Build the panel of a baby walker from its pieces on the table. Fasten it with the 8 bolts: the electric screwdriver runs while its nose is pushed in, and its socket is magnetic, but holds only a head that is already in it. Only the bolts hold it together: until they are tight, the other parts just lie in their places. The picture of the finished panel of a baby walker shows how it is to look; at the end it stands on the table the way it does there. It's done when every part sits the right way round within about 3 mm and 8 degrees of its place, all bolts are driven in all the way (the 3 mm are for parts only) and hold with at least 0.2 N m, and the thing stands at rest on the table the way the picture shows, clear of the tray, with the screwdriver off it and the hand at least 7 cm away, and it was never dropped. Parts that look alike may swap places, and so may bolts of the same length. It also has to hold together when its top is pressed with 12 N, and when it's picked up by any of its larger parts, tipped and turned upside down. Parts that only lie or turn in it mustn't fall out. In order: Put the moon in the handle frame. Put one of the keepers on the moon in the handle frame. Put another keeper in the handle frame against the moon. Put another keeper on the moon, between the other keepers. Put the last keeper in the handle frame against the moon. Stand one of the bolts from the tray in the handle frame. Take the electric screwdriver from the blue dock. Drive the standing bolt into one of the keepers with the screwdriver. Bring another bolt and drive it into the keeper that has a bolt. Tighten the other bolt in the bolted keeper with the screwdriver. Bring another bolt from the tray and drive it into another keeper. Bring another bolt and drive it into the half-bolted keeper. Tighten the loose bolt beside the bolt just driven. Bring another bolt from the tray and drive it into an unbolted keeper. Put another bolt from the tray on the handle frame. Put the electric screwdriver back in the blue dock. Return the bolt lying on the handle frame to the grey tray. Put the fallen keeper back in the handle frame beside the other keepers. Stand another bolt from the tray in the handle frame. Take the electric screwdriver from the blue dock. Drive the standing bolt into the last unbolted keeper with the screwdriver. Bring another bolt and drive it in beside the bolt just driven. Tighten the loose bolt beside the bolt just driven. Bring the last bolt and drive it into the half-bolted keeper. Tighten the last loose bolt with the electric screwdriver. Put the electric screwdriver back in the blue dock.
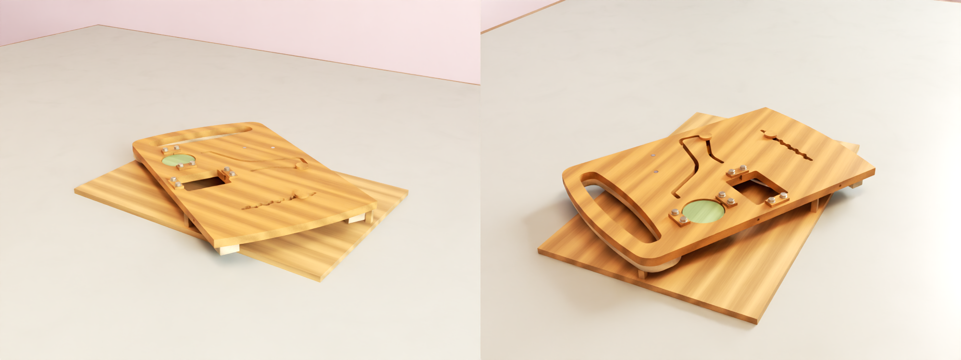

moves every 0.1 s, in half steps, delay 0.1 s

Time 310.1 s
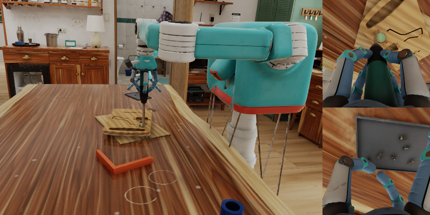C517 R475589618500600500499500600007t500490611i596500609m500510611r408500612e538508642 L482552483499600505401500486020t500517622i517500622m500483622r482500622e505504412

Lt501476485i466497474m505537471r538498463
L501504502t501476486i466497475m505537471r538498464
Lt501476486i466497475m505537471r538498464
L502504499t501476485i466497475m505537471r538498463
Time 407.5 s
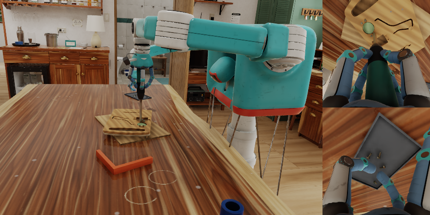C517 R463589621502600497589500546007t500490611i594500610m500510611r405500610e531518639 L478552495500600505402501482020t500517622i517500622m500484622r482500623e503498424

L503490501
hold
hold
L502494499
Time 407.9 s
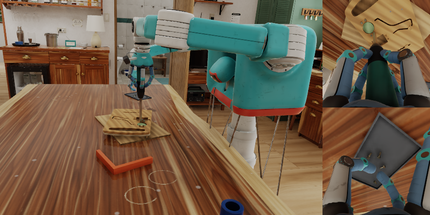C517 R463589621502600497589500546007t500490611i594500610m500510611r405500610e531518639 L478551495499600505402500482020t500517622i517500622m500484622r482500623e503498425

hold
hold
Lr538500469
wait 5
L504488499500504500500
L506484500500508500500
L515486499
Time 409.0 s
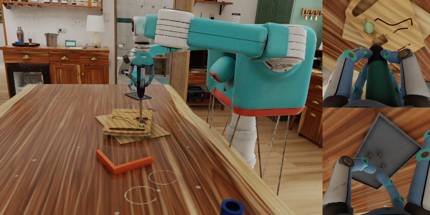C517 R463589621502600497589500546007t500490611i594500610m500510611r405500610e531518639 L478550495500600505401501484020t500517622i517500622m500484622r482500623e503498424

L521492499501504502500
L517498501
L509502501500500500500
hold
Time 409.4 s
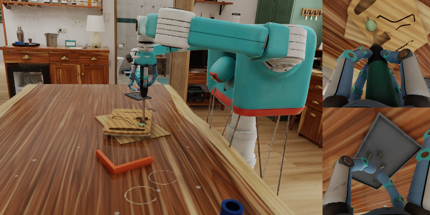C517 R463589621502600497589500546007t500490611i594500610m500510611r405500610e531518639 L481550495499600506401500486020t500517622i517500622m500484622r482500623e503497423

Lr538500468
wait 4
L502496499
L502500499
L502506499
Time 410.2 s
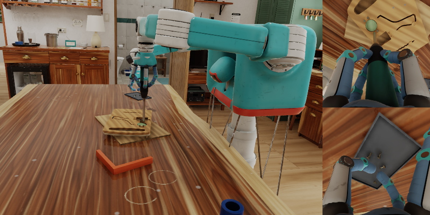C517 R463589621502600497589500546007t500490611i594500610m500510611r405500610e531518639 L481551495499600505401500486020t500517622i517500622m500484622r482500623e503497423

L503506501
L502508499
L502506499
hold
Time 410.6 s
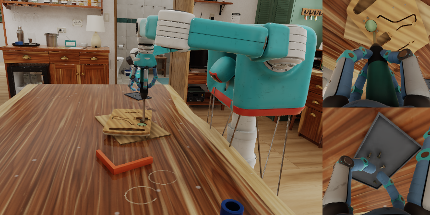C517 R463589621502600497589500546007t500490611i594500610m500510611r405500610e531518639 L481552495499600506401500486020t500517622i517500622m500484622r482500623e503498423

Lt500474482
L503506497
hold
hold
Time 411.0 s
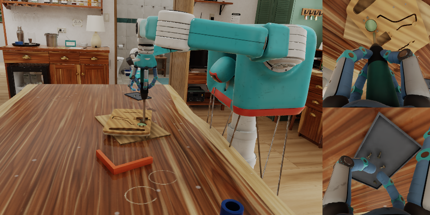C517 R463589621502600497589500546007t500490611i594500610m500510611r405500610e531518639 L481552495499600506401500486020t500518622i517500622m500484622r482500623e503498423

L502504499
hold
L501506497
hold
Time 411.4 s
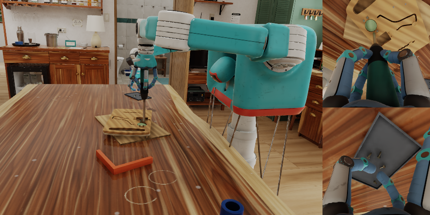C517 R463589621502600497589500546007t500490611i594500610m500510611r405500610e531518639 L481552495499600506401500486020t500518622i517500622m500484622r482500623e503498423

hold
Li466500473r538500467
L502506499
hold
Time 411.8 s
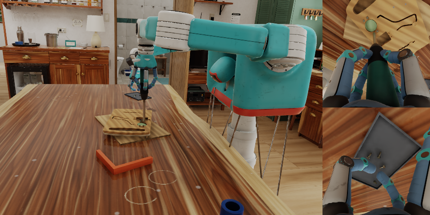C517 R463589621502600497589500546007t500490611i594500610m500510611r405500610e531518639 L481552495499600506401500486020t500518622i517500622m500484622r482500623e503499423

hold
L501506497
hold
hold
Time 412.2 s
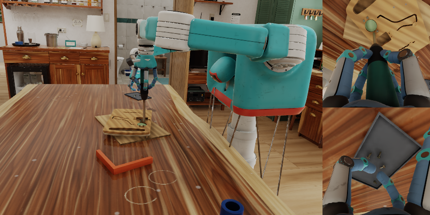C517 R463589621502600497589500546007t500490611i594500610m500510611r405500610e531518639 L481553495499600506401500485020t500517622i517500622m500483622r482500623e503499423

hold
hold
hold
hold
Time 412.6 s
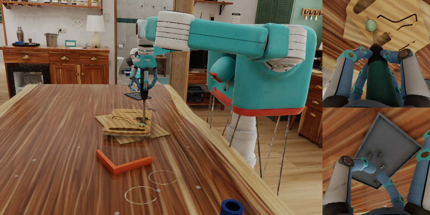C517 R463589621502600497589500546007t500490611i594500610m500510611r405500610e531518639 L481553495499600506401500486020t500518622i517500622m500484622r482500623e503499423

hold
hold
hold
hold
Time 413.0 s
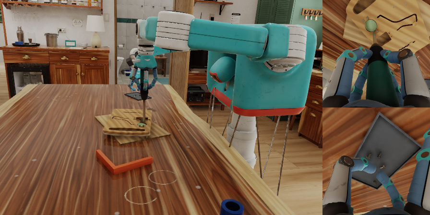C517 R463589621502600497589500546007t500490611i594500610m500510611r405500610e531518639 L481553495499600506401500486020t500517622i517500622m500484622r482500623e503499423

L501500497498498501500
L502494499498494501500
L502494499498494501500
L501494497498496501500
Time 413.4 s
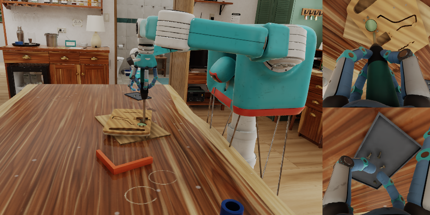C517 R463589621502600497589500546007t500490611i594500610m500510611r405500610e531518639 L481552495499600506401500483020t500518622i517500622m500484622r482500623e503498423

L501492497
L502492499500498500500
L500490500r539500466
hold
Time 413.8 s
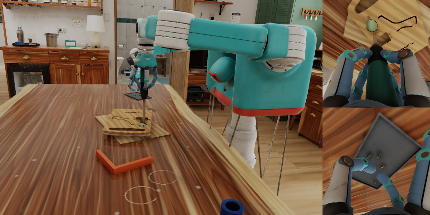C517 R463589621502600497589500546007t500490611i594500610m500510611r405500610e531518639 L481552495499600506402500482020t500518622i517500622m500484622r482500623e503498423

L502488499
hold
L502494499498500501500
hold
